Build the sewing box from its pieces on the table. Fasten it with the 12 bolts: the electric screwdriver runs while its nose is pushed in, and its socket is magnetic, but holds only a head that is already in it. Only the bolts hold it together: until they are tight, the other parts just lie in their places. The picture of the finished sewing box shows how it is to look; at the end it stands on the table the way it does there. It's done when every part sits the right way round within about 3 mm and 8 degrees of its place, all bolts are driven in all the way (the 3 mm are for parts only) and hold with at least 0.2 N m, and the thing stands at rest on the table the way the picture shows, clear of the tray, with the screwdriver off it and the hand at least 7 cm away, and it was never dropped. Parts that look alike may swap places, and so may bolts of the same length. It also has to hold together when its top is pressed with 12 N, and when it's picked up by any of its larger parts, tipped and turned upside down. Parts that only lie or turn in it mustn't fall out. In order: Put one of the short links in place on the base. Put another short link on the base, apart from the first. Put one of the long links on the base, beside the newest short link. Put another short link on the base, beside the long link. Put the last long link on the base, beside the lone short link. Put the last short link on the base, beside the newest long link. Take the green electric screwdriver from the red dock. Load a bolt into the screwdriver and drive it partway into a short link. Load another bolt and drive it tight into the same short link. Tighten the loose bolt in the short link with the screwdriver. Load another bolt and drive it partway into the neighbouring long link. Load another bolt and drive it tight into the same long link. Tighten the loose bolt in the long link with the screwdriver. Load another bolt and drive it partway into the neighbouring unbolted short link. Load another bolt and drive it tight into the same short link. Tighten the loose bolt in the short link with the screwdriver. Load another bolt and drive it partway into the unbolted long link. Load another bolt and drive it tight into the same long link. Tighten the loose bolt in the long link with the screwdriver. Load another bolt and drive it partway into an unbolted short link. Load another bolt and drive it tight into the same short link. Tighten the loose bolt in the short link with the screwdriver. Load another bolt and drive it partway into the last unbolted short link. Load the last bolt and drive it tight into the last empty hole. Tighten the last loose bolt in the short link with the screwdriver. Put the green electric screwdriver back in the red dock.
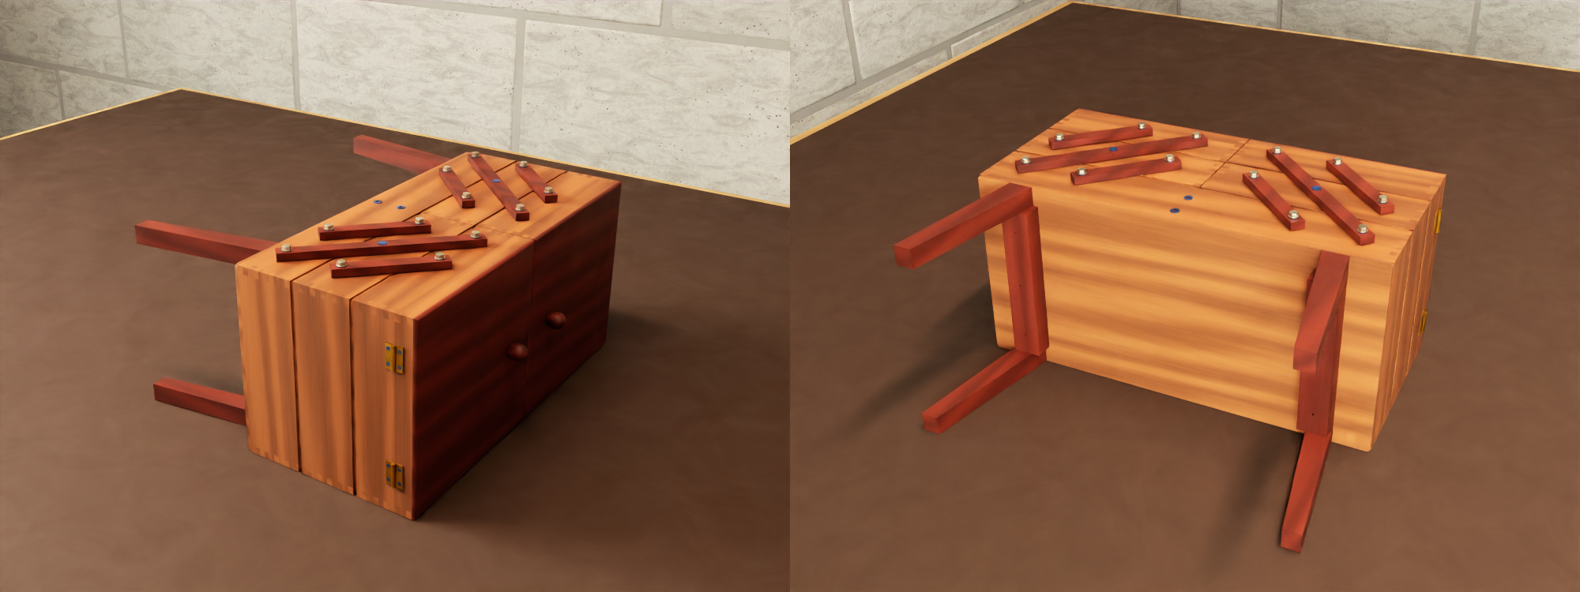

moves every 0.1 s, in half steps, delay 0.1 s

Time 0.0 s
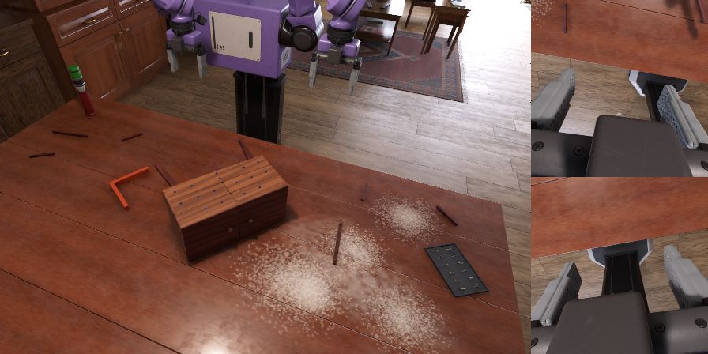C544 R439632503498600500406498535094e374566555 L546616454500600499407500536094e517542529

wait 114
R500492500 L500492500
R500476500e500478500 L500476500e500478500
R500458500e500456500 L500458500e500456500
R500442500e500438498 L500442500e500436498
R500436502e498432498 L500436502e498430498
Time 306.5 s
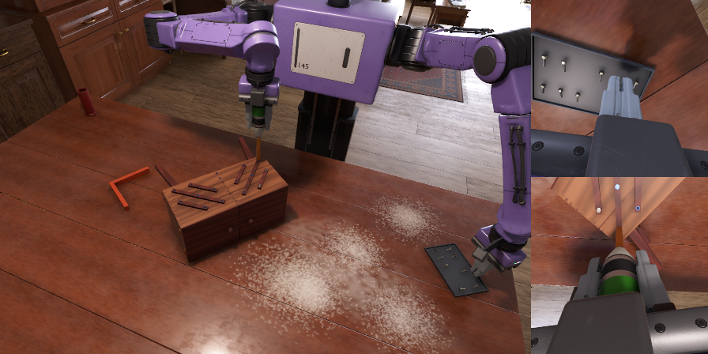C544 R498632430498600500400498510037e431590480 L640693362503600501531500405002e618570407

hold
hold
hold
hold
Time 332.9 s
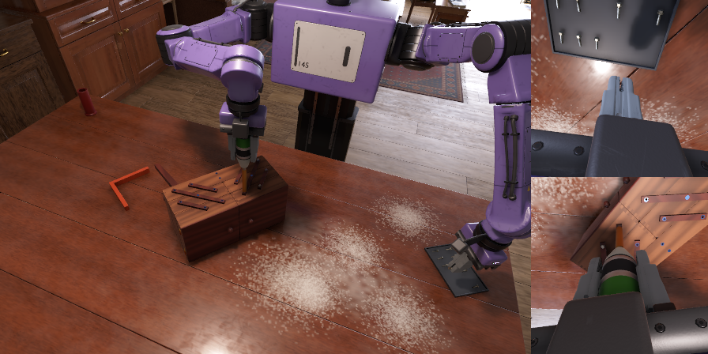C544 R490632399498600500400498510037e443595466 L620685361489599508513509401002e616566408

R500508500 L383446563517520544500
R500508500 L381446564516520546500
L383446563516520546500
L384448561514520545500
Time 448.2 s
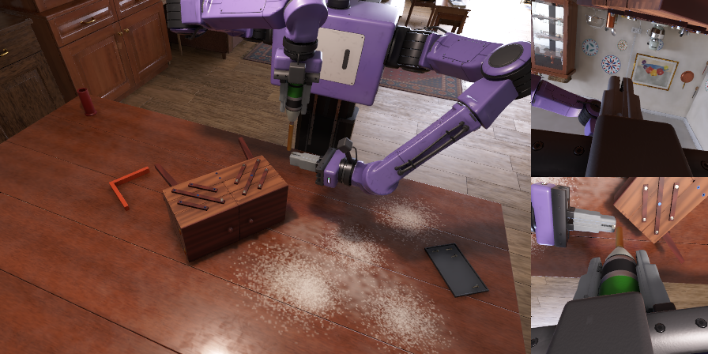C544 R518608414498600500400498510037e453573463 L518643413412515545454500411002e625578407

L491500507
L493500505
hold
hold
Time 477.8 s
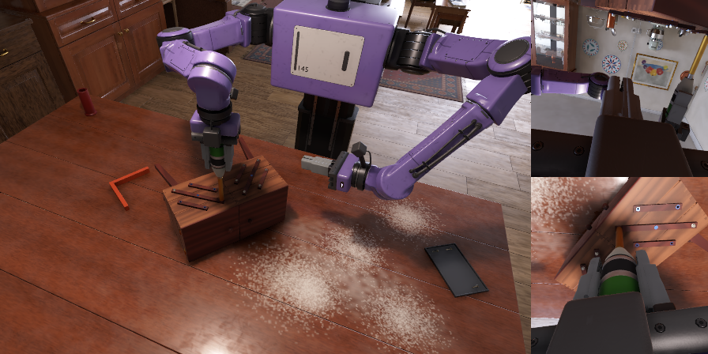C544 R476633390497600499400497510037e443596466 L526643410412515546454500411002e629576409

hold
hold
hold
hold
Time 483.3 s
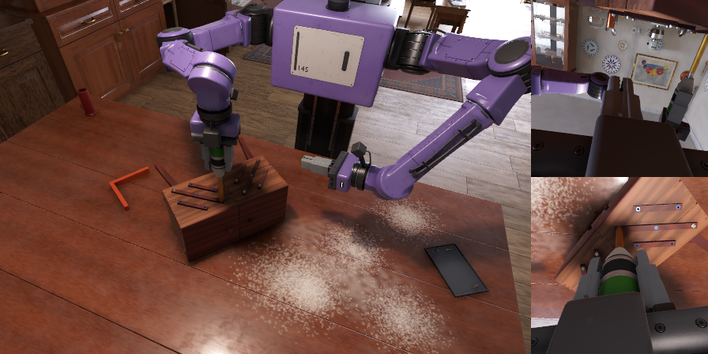C544 R476632390497600499400497510037e443596466 L525643410412515546454500411002e628576409

R508452503 L475498514
R532440516 L477498516
R559440533 L481498513
R589442548e506456499 L484500509
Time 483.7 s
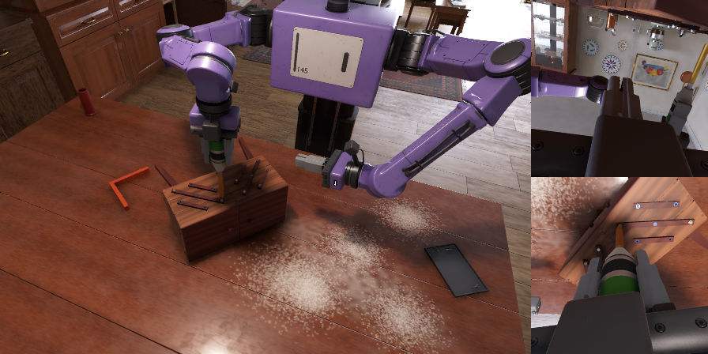C544 R478626391498600499400498510037e443591466 L521643412412515546454500411002e626576408

R605442559 L486502508
R617442563
R618444565e526446492
R615448563
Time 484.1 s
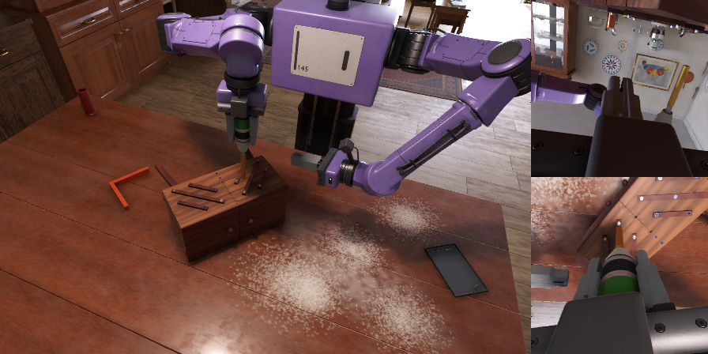C544 R492618399497600499400498510037e445585466 L519643413412515546454500411002e625576407

R609452560
R595460551e532456489
R580468544
R559478535
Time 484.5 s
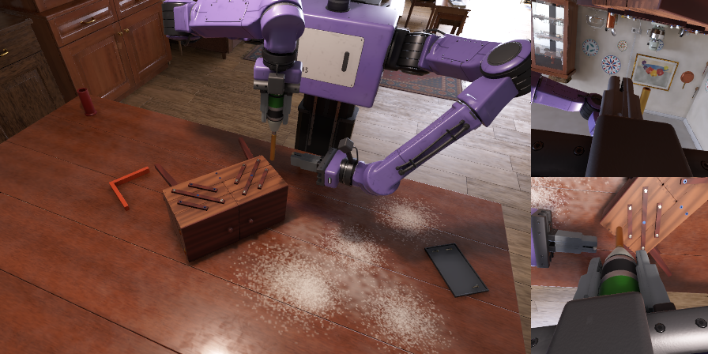C544 R511610409497600499401497510037e451576464 L519643413412515546454500411002e625577407

R542486526
R526494515
hold
hold
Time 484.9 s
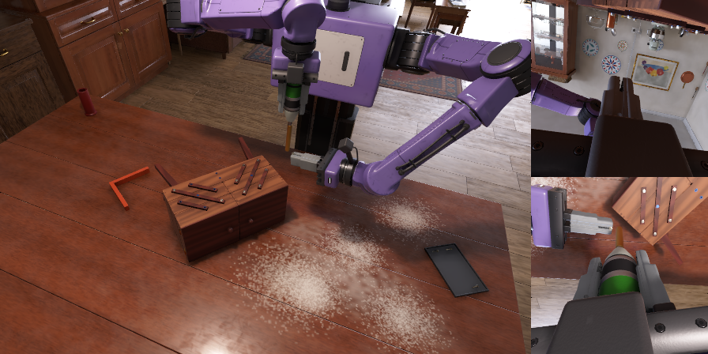C544 R518608413497600499400498510037e453573463 L519643413412515546454500411002e625577407

hold
R500498502
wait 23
L498500502
L493500503
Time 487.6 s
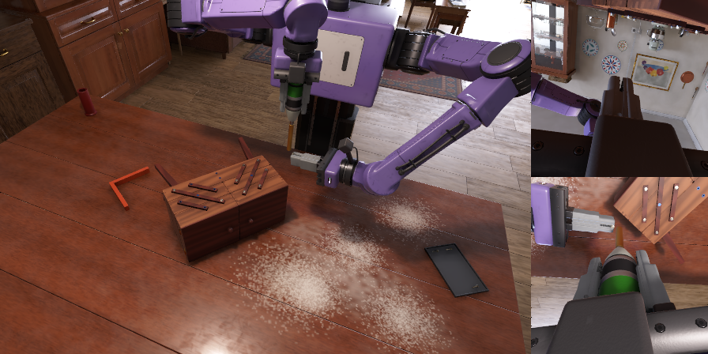C544 R518608414498600499400498510037e453573463 L519643413412515546454500411002e625577407

L489500504
L487500506
L489500506
L491500507
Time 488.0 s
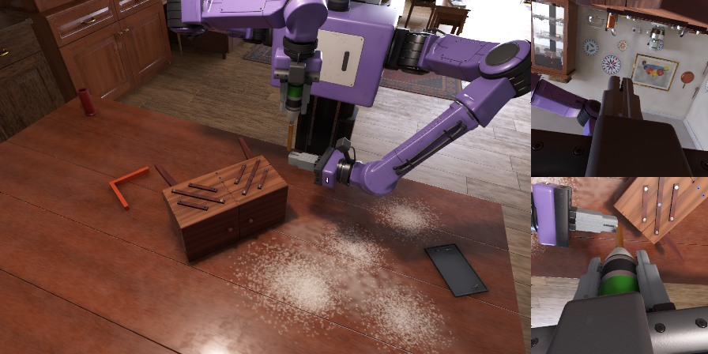C544 R518608414498600499400498510037e453573463 L517643413412515546454500411002e624577407

hold
L497498504
hold
hold
hold
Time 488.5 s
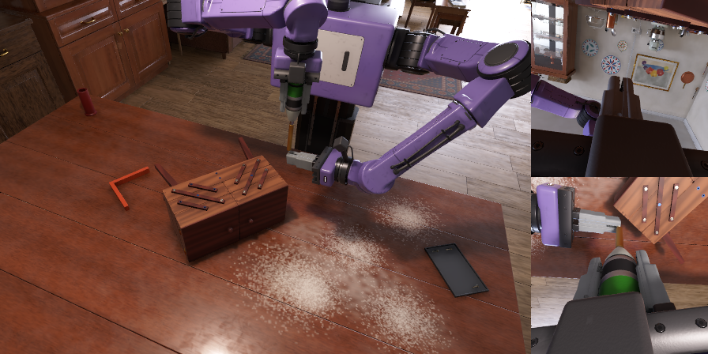C544 R518608414498600499400498510037e453573463 L517643414412515546454500411002e623577407

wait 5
R502502500
R502506498
R502510500
R500510500
R500510502
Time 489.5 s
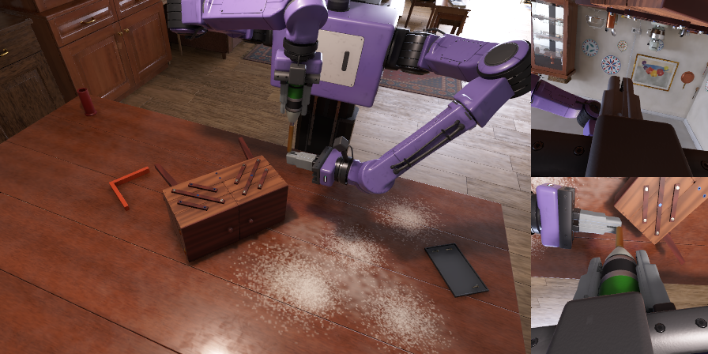C544 R518609413498600499400498510037e453574463 L517643414412515546454500411002e623577407

R500510502e497514495
R500510502
R498510500
hold
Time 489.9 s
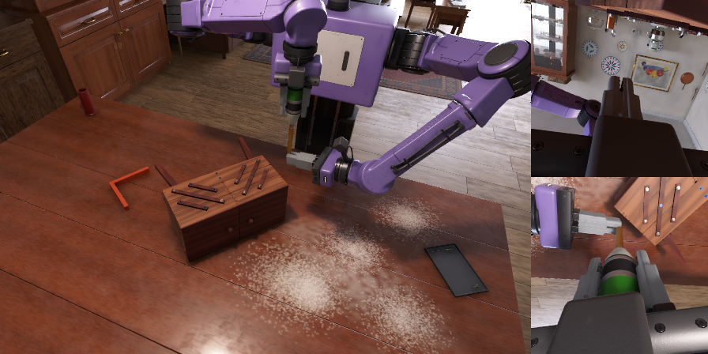C544 R518610414498600499400498510037e452576463 L517643414412516545454500411002e623577407

R500506498
hold
hold
R504506503
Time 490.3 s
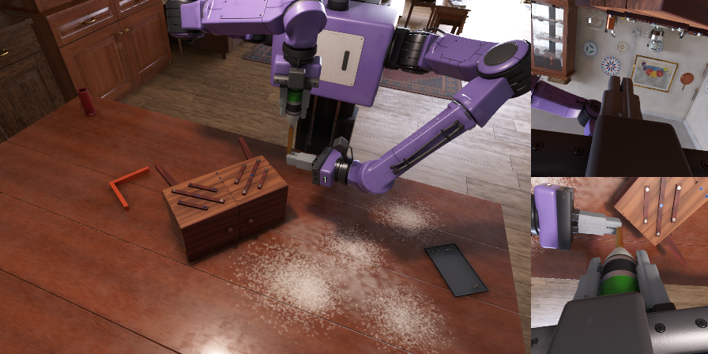C544 R518611413498600500400498510037e453576462 L517643414412516545454500411002e623577407

hold
R499504504
hold
R498504502 L498496500
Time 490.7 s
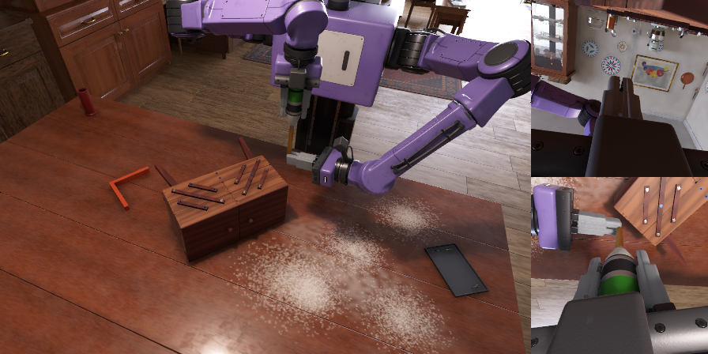C544 R518611414497600499401497510037e452576463 L517643414412515546454500411002e623577407

R498504500
hold
R500506500
R502504500
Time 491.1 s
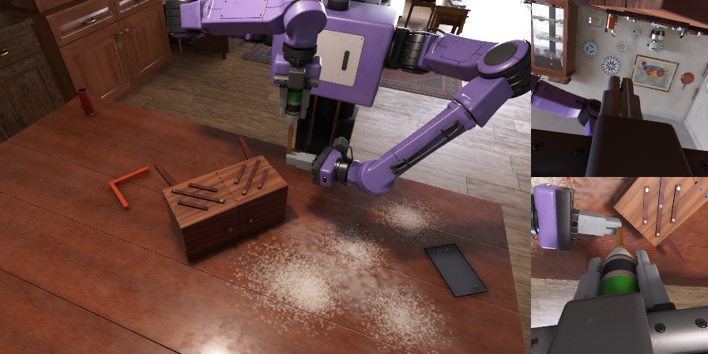C544 R518611413498600499400498510037e452576463 L517643414412515546454500411002e623577407

R502500500
R502498500
R502496500
hold
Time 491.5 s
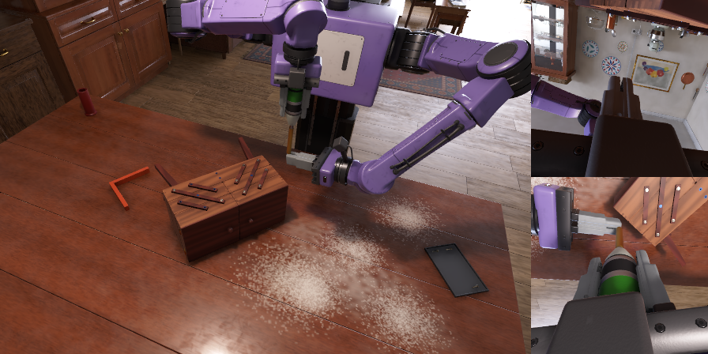C544 R518611413497600499401497510037e453575463 L517643414412515546454500411001e623577407

hold
hold
hold
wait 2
R500500502
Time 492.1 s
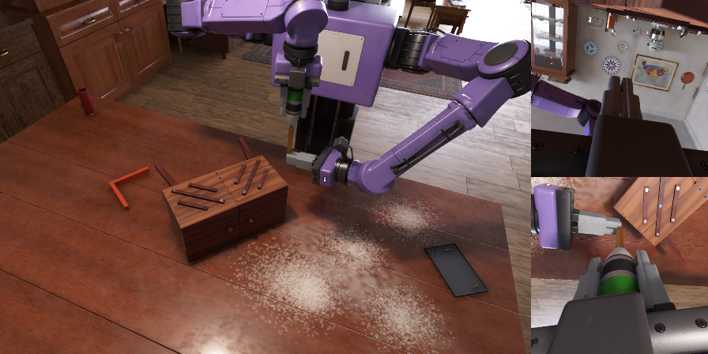C544 R518611413497600499401497510037e453575463 L517643414412515546454500411001e623577407

hold
hold
hold
hold
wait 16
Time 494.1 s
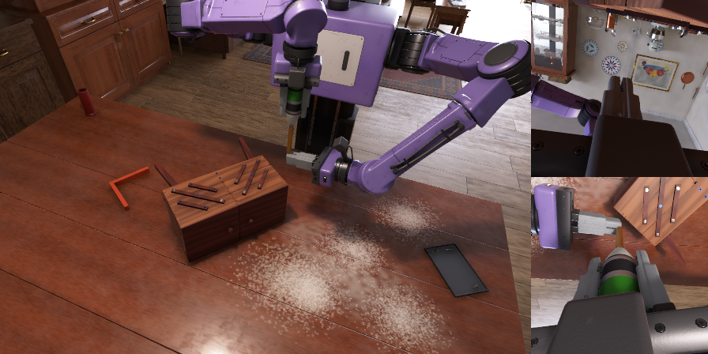C544 R518611413497600499400498510037e452575463 L517643414412515546454500411001e623577407

hold
hold
L500498502500500500514
L500498502500500500513
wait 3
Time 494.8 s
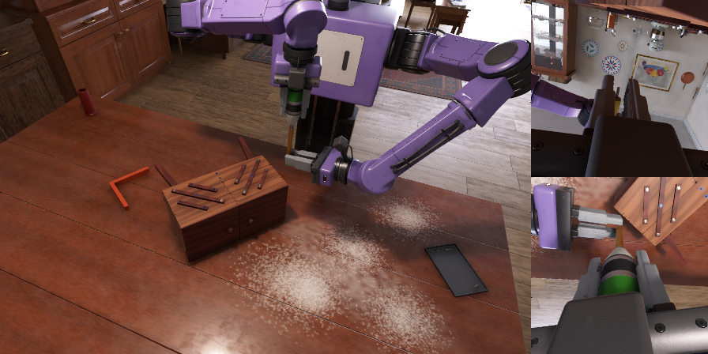C544 R518611414498600499400498510037e452575463 L516643414412515546454500411014e623577407

R500494500 L509500495
R500488500 L520498491
R492488499 L533492485494500497500
R480492497 L544486483487500492500
R463498491 L561482478474502483500
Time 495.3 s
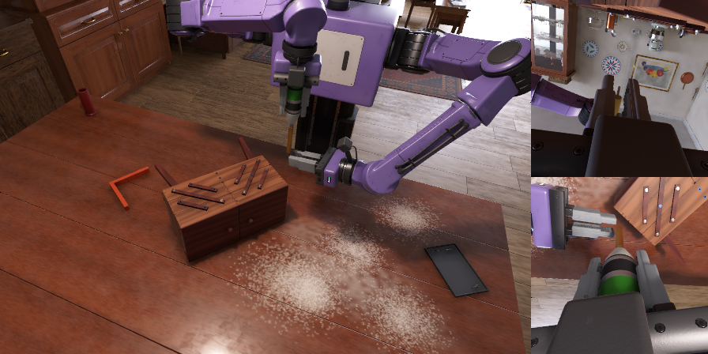C544 R518610413498600499400498510037e452575463 L520642412412516545454499411014e625576407

R449504487e476518512 L578482471464506475500
R438508483 L598484462455510468500
R432512482 L613486455448512462500
R427516479 L627488449444516458500e507386589
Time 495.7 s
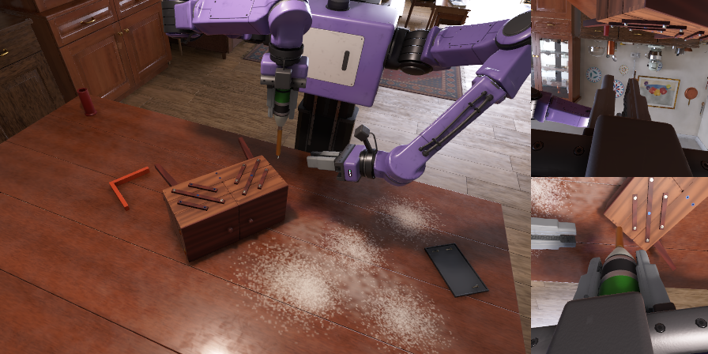C544 R510611411498600499400498510037e449577465 L532640408417536543451489414014e630565414

R419520478 L633488446441518455500
R415522477 L636488441443522454500
R410524478e468532521 L635486436444524452500
R411524476502500500500 L635488434446526450500
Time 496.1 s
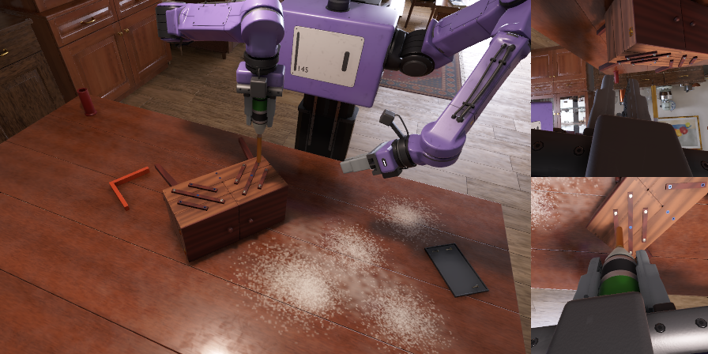C544 R495615407498600499400498510037e442582469 L555638399436569532437476426014e630545431

R413524475 L639488437448528448500
R417524475 L642488442450530447500
R423524478e481532513 L645486446455532445500
R430522482 L642486452459532446500
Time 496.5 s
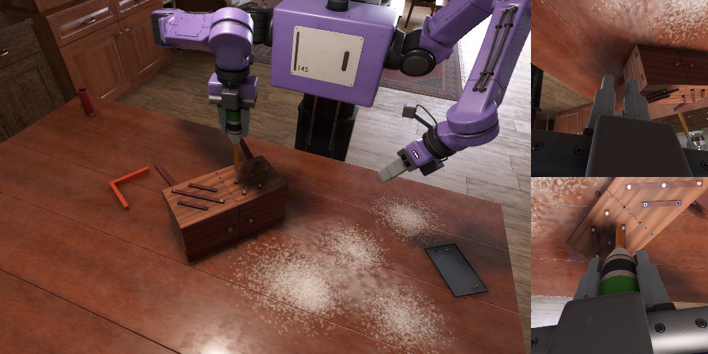C544 R482619402498600500400498509037e439587471 L577637390462591518420478444014e624536441

R438520485 L635486457462532449500
R449518487 L619490460467528454500
R459516489 L602496465475526459500
R469514493 L578500471482520466500
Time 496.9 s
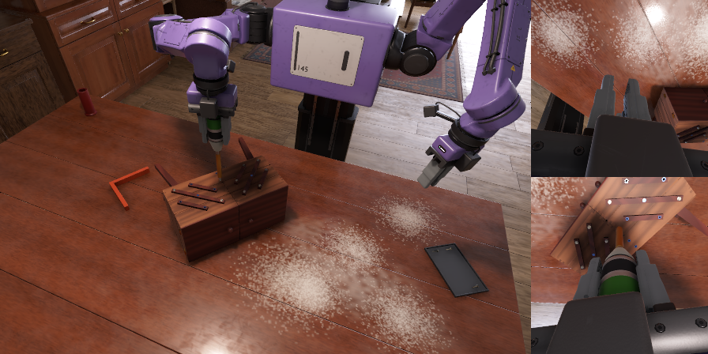C544 R473622400498600500400498509037e437590473 L597636384488599505409491460014e618531447

R477512494 L556504479486514475500
R485508495 L535506488491508484500
hold
hold
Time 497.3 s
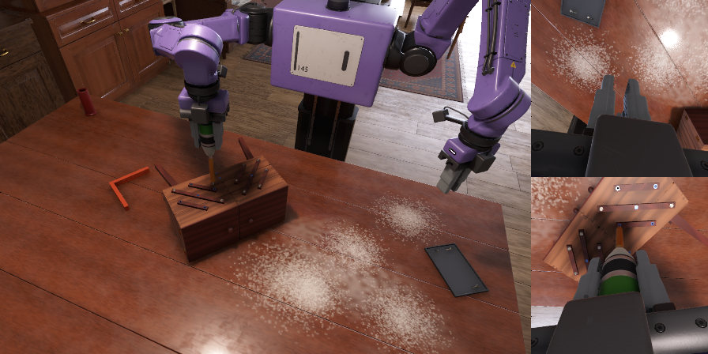C544 R470624399498600500400498510037e436592473 L605637382500600499406499466014e614531448

hold
hold
hold
hold
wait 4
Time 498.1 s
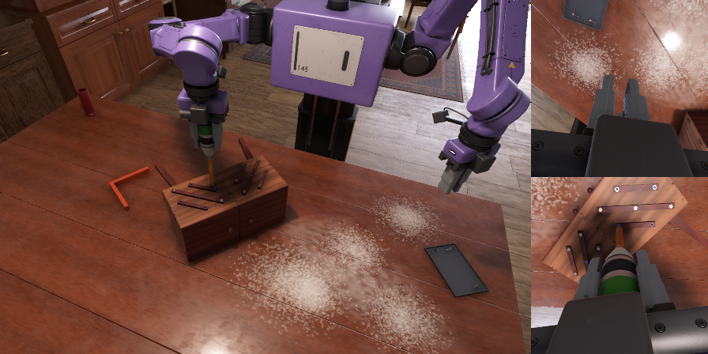C544 R470624399498600500400498510037e436592473 L605637382500600499406500467014e614530448

hold
hold
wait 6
R501500504
R503506507
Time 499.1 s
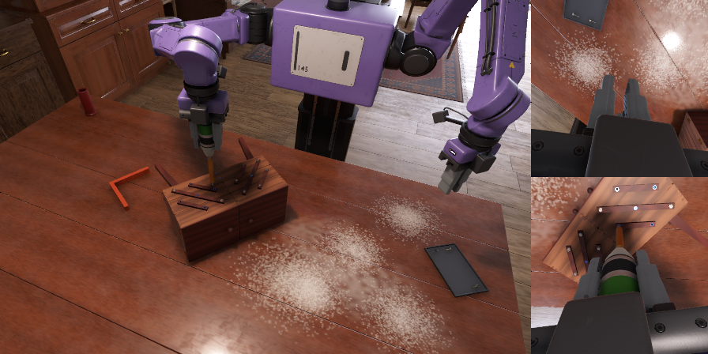C544 R470624399498600500400498510037e436592473 L605637382500600499406500467014e614530448

R503512509
R503518507
R501518504
R502516502
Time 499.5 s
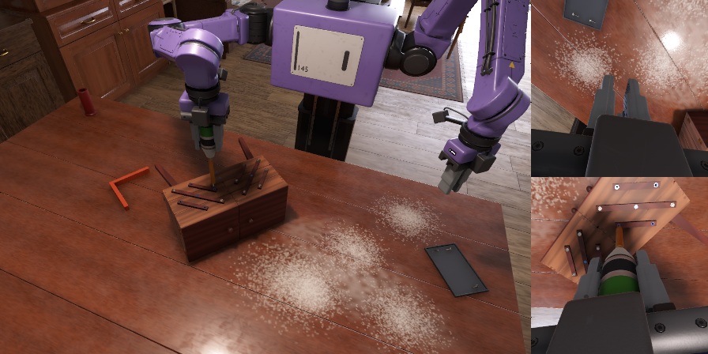C544 R470627400498600500400498510037e435593474 L605637382500600499406500467014e614530448

hold
hold
R502502502e500510500
R502502502
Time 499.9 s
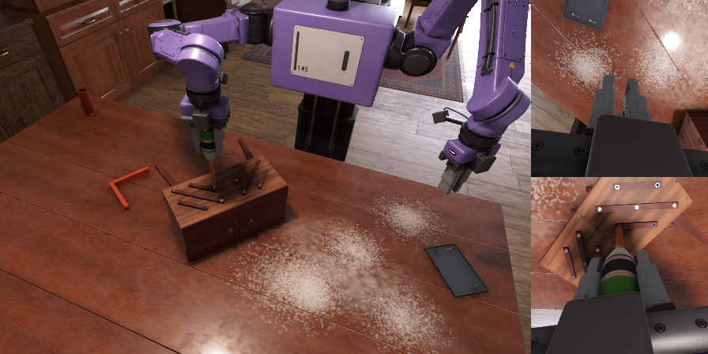C544 R470628400498600500400498510037e435594474 L605637382500600499406500467014e614531448

R502504502
R500502500
hold
R500500500
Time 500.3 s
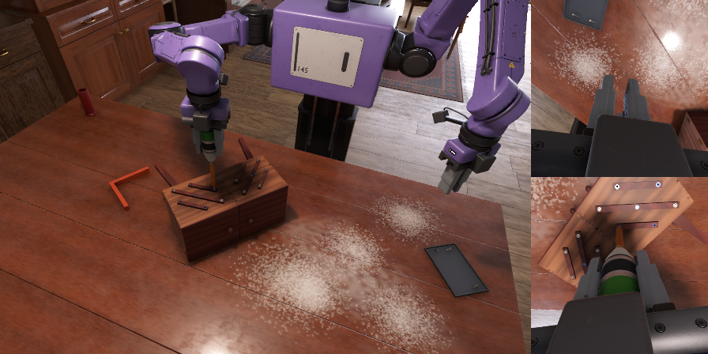C544 R470629400498600500400498510037e435595474 L605637382500600499406500467014e614531448

hold
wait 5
R500500502
R500504502
R500506502
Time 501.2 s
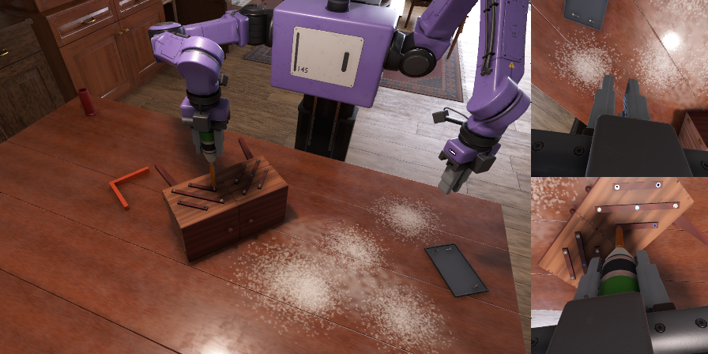C544 R470630400498600500400498510037e435596474 L605637382500600499406500467014e614531448

R500506500
R502504502
hold
hold
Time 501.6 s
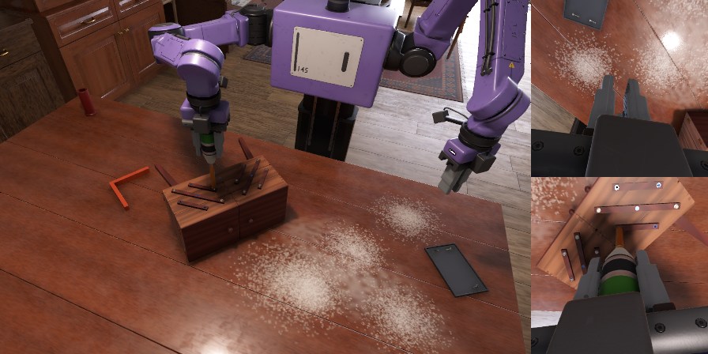C544 R470631400498600500400498510037e435596474 L605637382500600499406500467014e614531448

R500500502
R498500500
hold
R498500498
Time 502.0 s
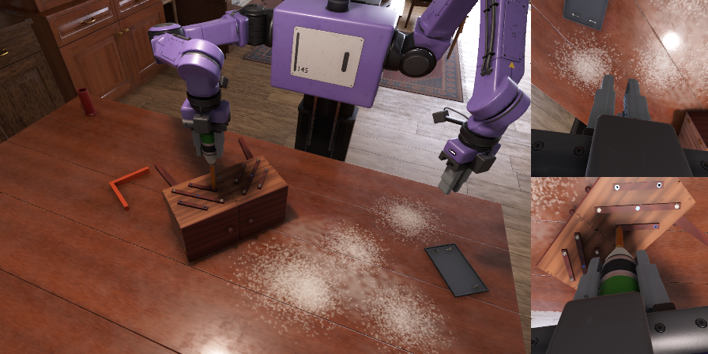C544 R470631400498600500400498510037e435596474 L605637382500600499406500467014e614531448

hold
R500500498
R502500498
hold
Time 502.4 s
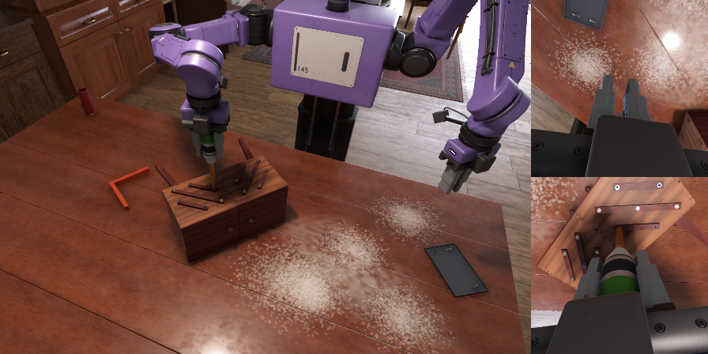C544 R470631400498600501400498510037e435596474 L605637382500600499406500467014e614531448

R504500501
R504498503
hold
R500500502
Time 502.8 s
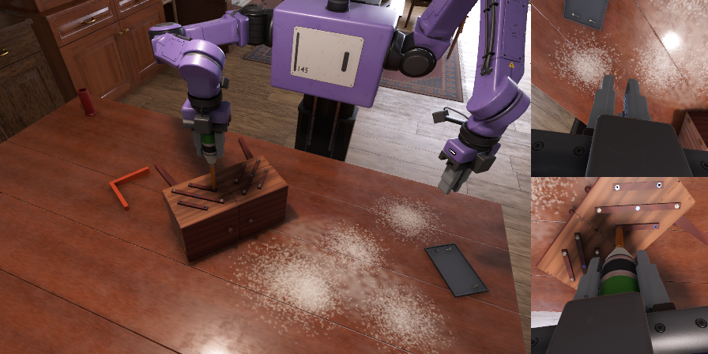C544 R470631400497600500401497510037e435596474 L605637382500600499406500467014e614531448

hold
hold
R500500500
hold
hold
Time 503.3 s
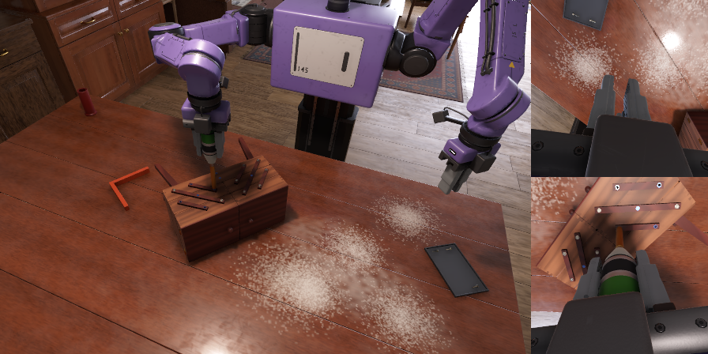C544 R470631400498600500400498510037e435596474 L605637382500600499406500467014e614531448

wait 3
R500502500
R500506500
R500508500
R500510500
L500500498
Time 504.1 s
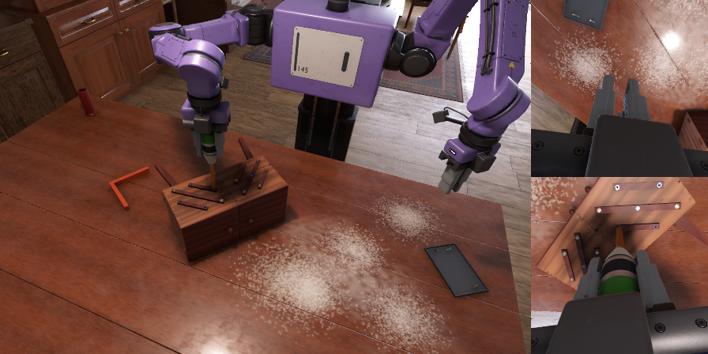C544 R470631400497600500400497510037e435596474 L605637382500600499406500467014e614531448

hold
R498508500
hold
hold
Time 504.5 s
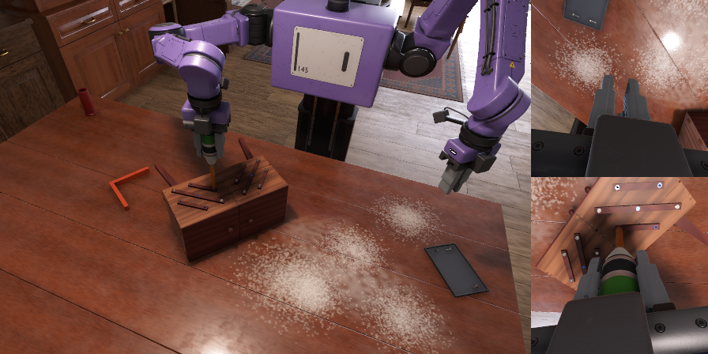C544 R470632400497600500400497510037e435596474 L605637382500600499406500467014e614531448

hold
hold
hold
hold
